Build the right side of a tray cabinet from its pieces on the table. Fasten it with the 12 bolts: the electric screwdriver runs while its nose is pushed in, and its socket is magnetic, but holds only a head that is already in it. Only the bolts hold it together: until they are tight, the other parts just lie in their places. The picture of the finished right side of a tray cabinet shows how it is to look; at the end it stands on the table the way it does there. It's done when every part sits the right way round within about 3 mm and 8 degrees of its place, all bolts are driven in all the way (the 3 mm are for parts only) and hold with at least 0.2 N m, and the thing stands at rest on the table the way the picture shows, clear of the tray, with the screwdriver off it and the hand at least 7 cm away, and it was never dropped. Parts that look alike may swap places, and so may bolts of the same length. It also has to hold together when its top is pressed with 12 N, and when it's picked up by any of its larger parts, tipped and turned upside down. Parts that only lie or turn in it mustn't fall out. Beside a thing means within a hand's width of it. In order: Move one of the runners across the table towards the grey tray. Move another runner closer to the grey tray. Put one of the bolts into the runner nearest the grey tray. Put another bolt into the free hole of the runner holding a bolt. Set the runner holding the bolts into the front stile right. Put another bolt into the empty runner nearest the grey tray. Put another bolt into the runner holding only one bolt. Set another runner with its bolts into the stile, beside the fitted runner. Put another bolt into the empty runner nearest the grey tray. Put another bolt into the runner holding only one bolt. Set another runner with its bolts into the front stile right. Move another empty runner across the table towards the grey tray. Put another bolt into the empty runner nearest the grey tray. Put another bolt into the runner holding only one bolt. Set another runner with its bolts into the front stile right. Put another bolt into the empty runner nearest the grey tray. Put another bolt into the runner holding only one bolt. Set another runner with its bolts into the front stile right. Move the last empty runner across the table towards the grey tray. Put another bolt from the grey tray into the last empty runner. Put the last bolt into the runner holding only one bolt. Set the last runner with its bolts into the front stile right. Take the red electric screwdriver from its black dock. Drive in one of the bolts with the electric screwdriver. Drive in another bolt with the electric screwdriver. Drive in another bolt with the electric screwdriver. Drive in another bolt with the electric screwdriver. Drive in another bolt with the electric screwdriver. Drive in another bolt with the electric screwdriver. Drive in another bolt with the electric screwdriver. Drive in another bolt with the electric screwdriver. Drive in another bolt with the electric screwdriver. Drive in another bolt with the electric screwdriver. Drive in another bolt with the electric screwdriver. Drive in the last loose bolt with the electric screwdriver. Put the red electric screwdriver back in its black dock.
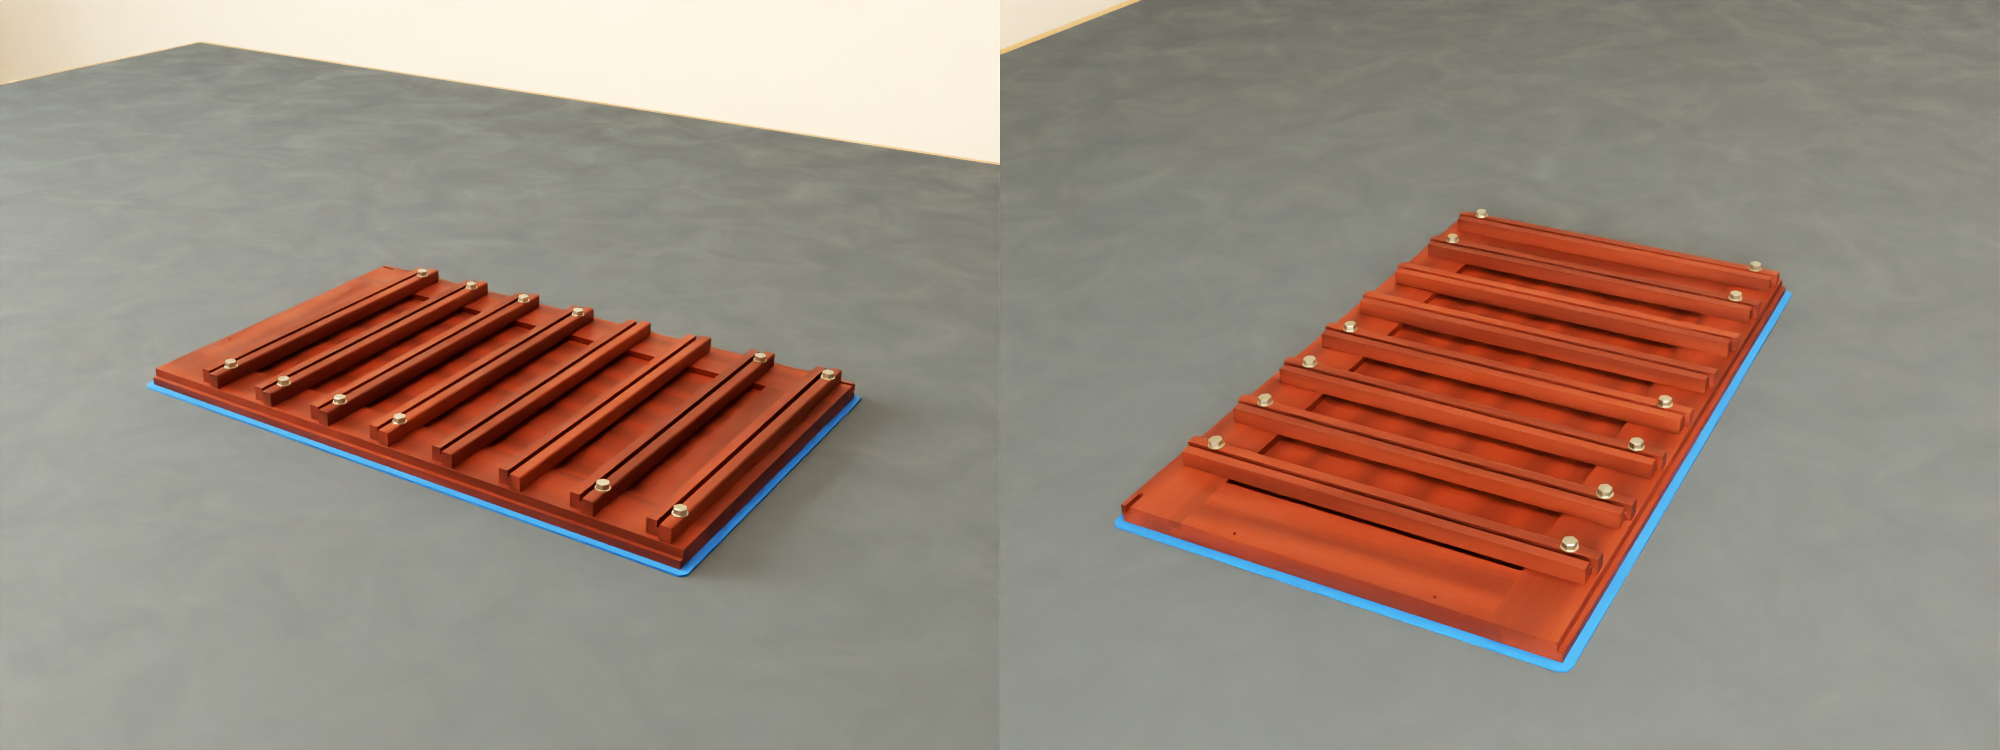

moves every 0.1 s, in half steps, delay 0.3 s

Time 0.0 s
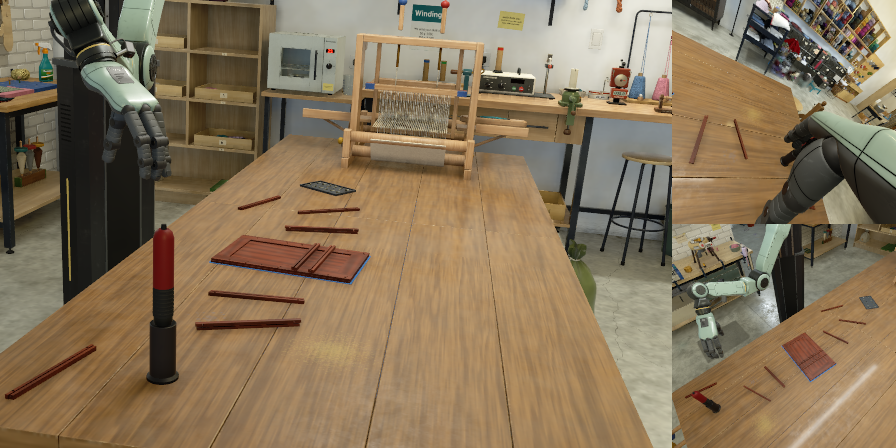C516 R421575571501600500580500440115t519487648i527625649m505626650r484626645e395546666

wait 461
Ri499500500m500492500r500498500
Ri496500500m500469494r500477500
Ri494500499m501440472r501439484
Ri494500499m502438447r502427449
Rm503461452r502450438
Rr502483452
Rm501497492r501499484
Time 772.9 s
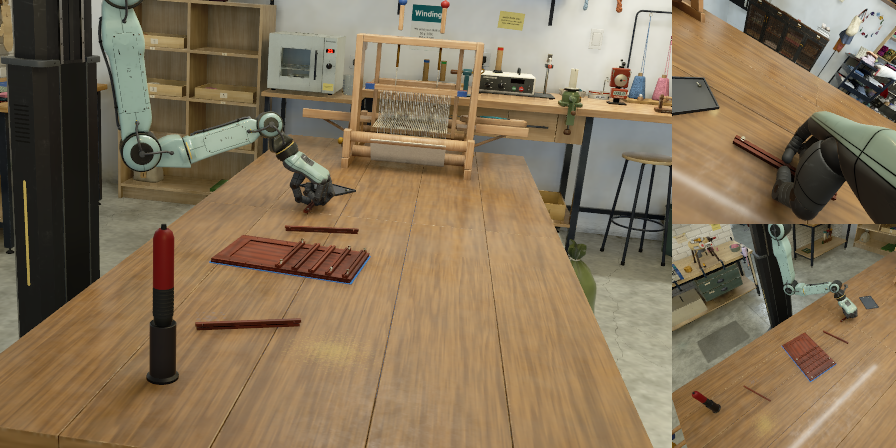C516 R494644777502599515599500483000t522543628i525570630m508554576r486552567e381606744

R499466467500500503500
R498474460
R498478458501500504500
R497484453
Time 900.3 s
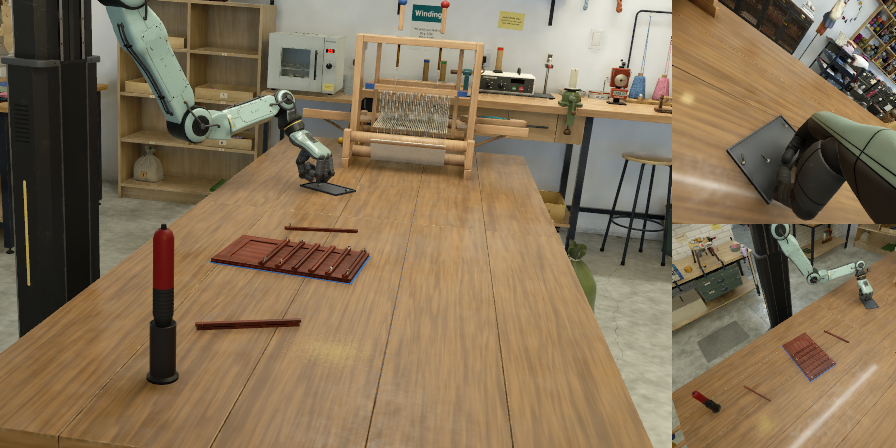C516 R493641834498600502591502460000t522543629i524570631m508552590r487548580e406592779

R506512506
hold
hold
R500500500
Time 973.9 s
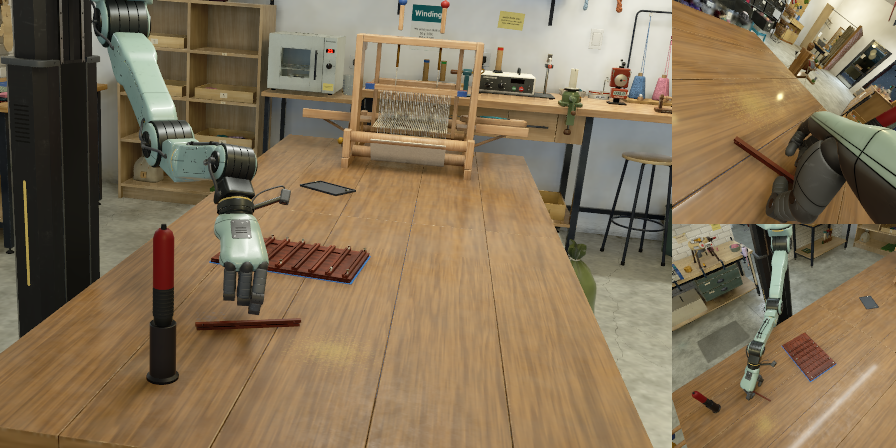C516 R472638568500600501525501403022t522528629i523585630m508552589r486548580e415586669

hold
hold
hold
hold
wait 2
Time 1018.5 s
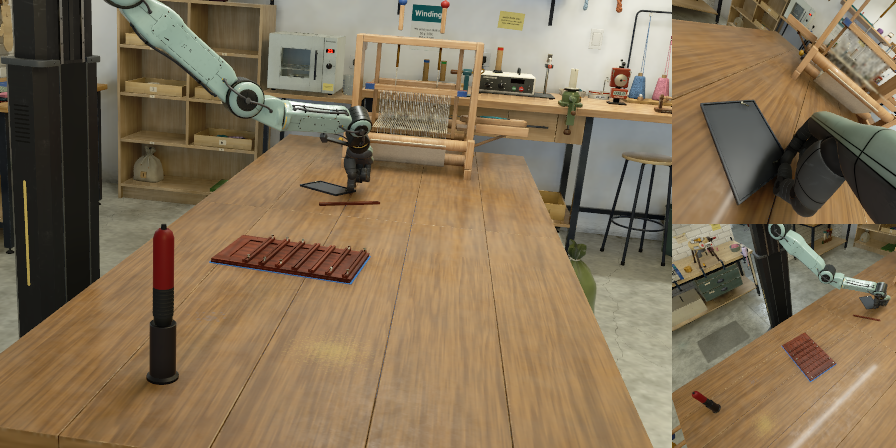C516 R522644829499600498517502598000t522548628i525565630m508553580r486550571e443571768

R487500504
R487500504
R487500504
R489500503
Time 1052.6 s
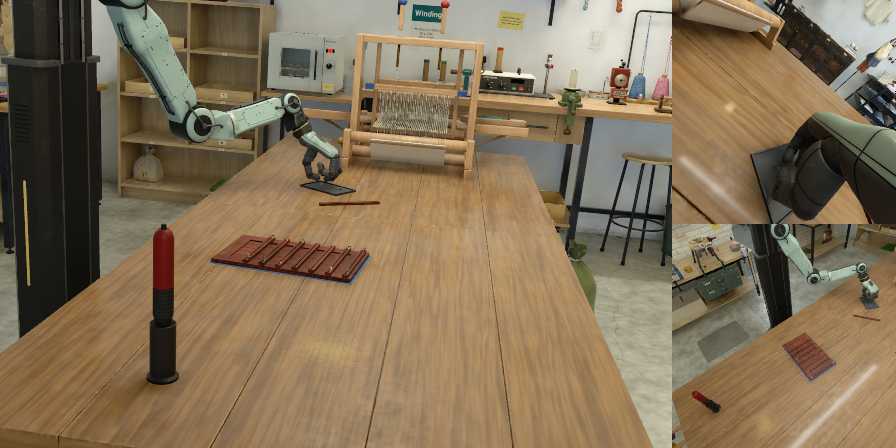C516 R499642843498600501600502498000t522542629i524571630m508553589r486549580e408592778

R500510500
R500506500
Ri500500501
hold
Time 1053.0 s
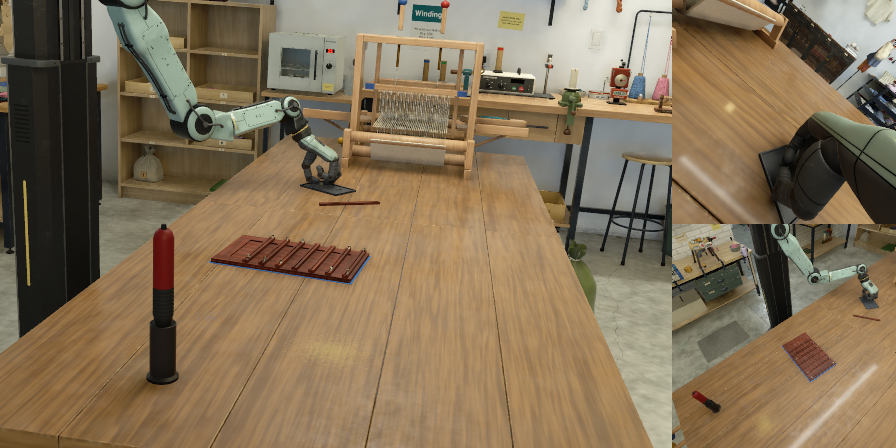C516 R498645844498600501600502498000t522542629i524571630m508553589r486549580e409591779

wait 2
Rt500501500i500500501
Rt500502499i500499500
Rt500504498i500497499m500500497r500500497
Rt501505498i501495498m500500496r500500496
Rt501505498
Ri501497499m500500496r500500497
Rt500503500i500498500m500500496r500500497
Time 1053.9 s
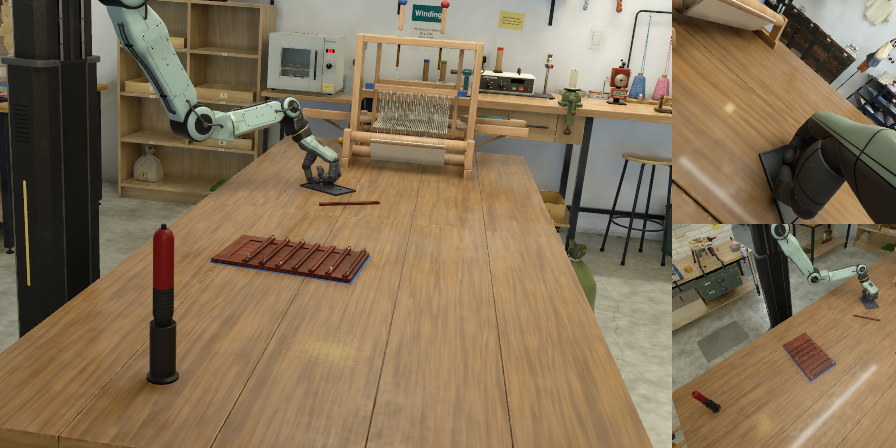C516 R499645844498600501600502498000t522545628i525569629m508553588r486549578e409591779

Rt500502500i500498500m500500496r500500497
Rt500502500m500500496r500501497
Rt500503499i500497499m500500496r500501497
Rr500501497
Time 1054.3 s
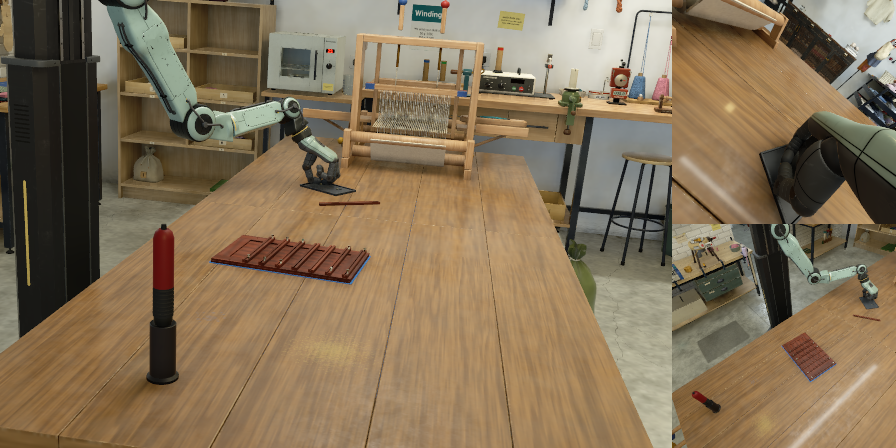C516 R498645844498600501600502498000t523549627i525565629m508553583r486549574e409591779

Rm500501497r500501497
Rr500501497
Rr500501498
R501498499
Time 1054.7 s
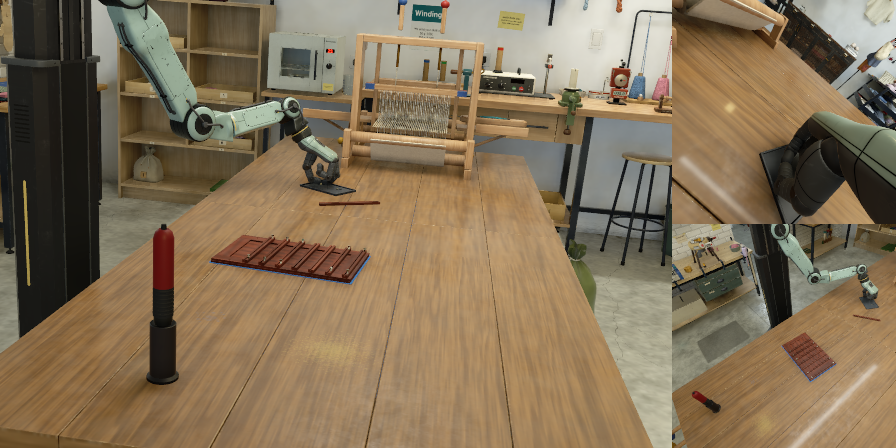C516 R498645844498600501600502498000t523549627i525565629m508553578r486550570e409591779

hold
R500496500
R500492500t500503499i500496499
R500492500
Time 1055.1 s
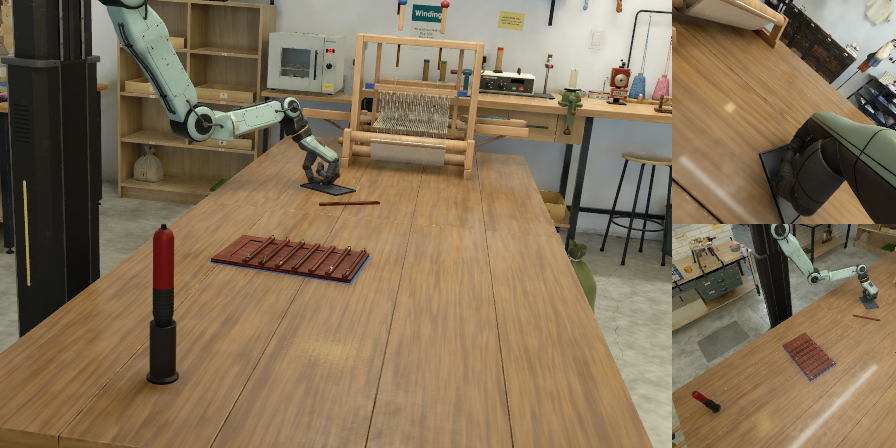C516 R498645844498600501600502498000t523549627i525565629m508554577r486551568e409591779

R500496500i501496498m500500499
Rt501505498i501496498
hold
Rr500501499
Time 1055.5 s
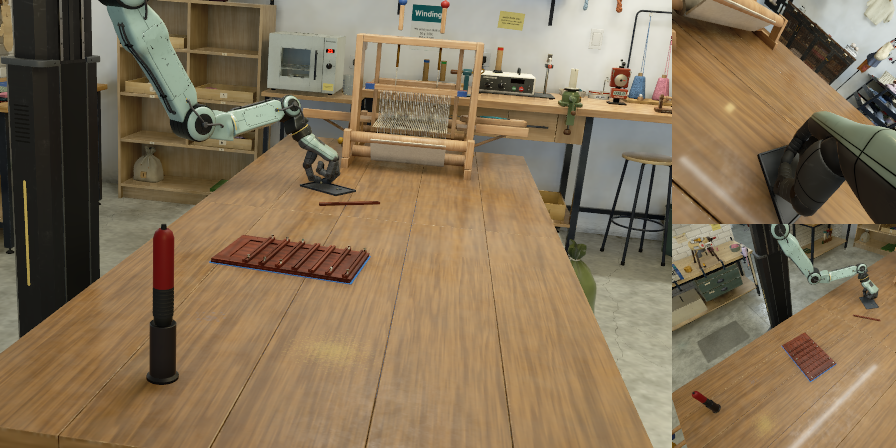C516 R498644844498600501600502498000t523549628i525564630m508554577r486551568e409591779

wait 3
R500498500
R499490496500498503500
R499482490497494506500
R499476473493484515500
R498476455488474525500
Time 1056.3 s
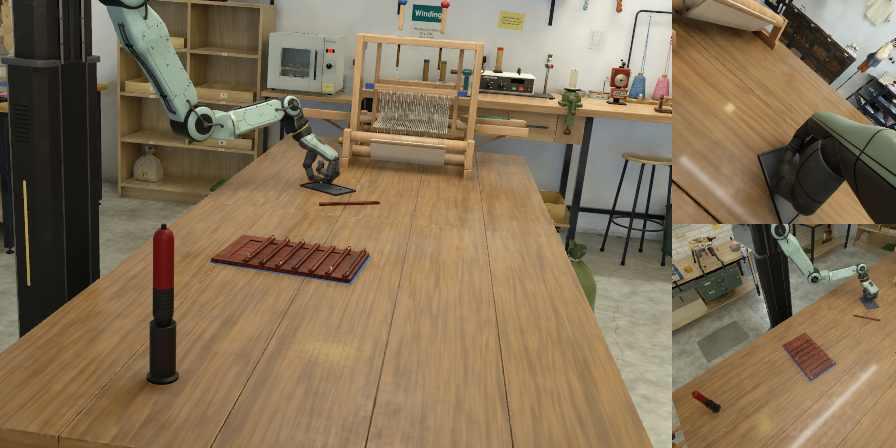C516 R498644844498600501600502498000t523549628i525565630m508554576r486552567e409591779

R497476442489464532500
R494476436492456535500
R493478435495450532500
R490484435501448530500
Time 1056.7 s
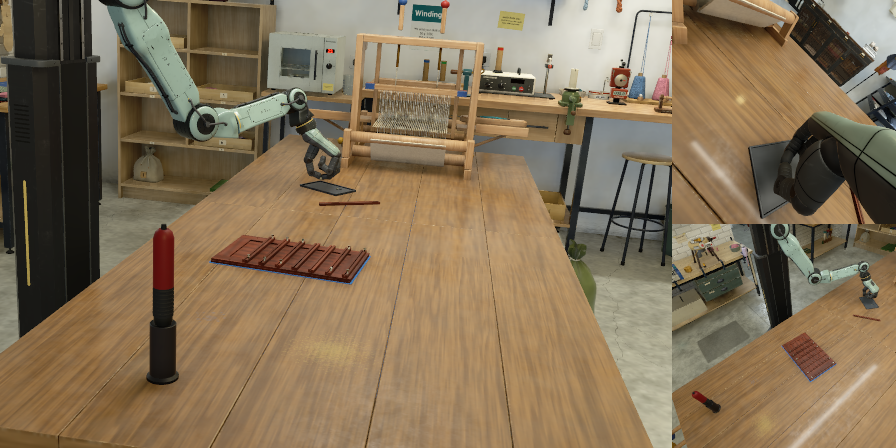C516 R498639838488599495599513509000t523549628i525565630m508554576r486552567e412590777

R490490435506446527500
R492496436511446523500
R492500439517446517500
R492504439521446513500
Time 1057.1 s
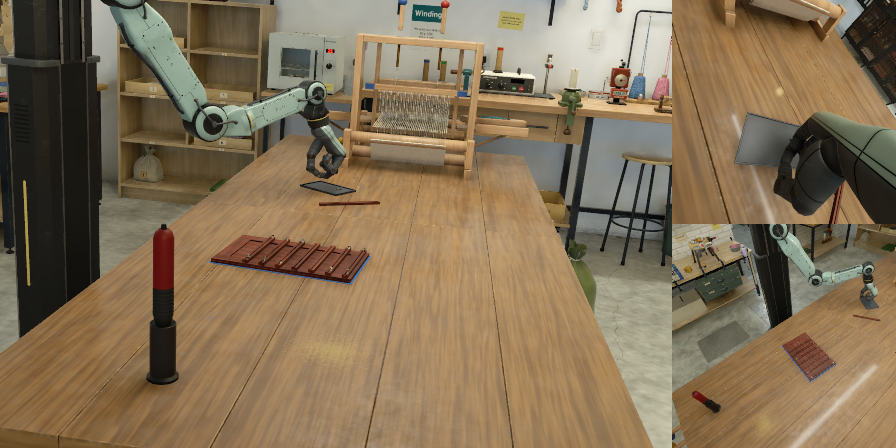C516 R495635822468593482581537546000t523549628i525565630m508554576r486552567e420589769

R492508439525448509500
R490512440527448505500
R491520442530450499500
R493526443531452495500
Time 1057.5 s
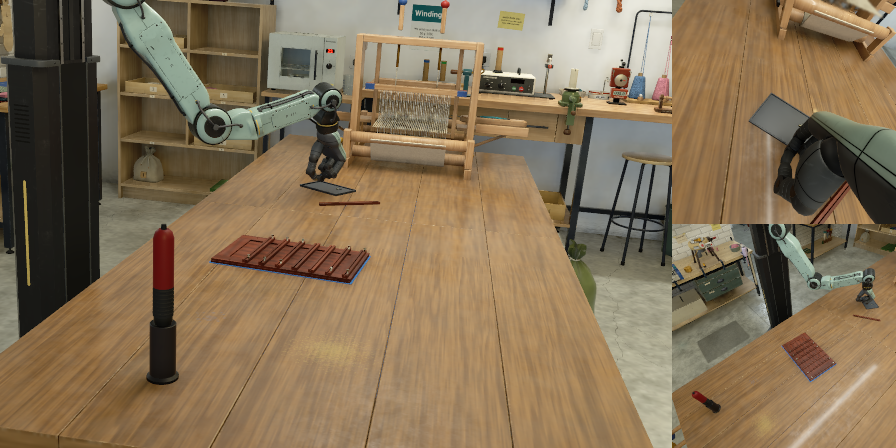C516 R493635811465592480554537575000t523549628i525564630m508554576r486552567e423589763

R491528447531458492500
R493528455529464489500
R496528470520476492500
R499528484509488497500t500504498
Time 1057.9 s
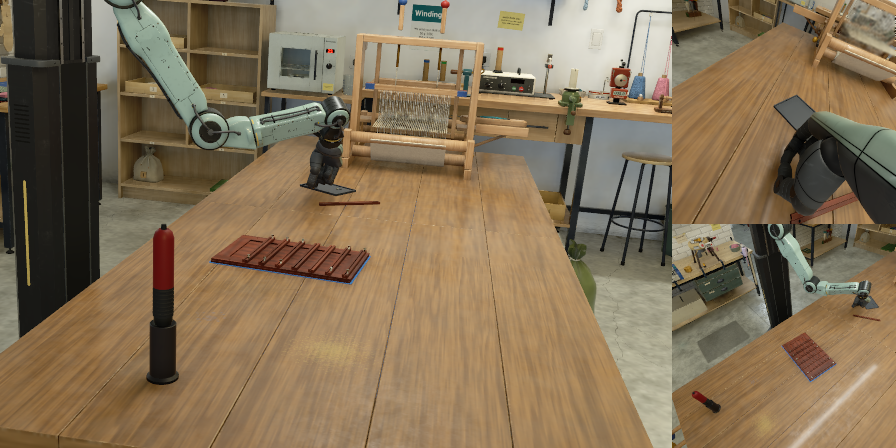C516 R491639798473595488520518596000t523549628i525564630m508554576r486552567e423591753

R500520494t500502499i500498499
Rt500499500i500501500
hold
Ri500501500
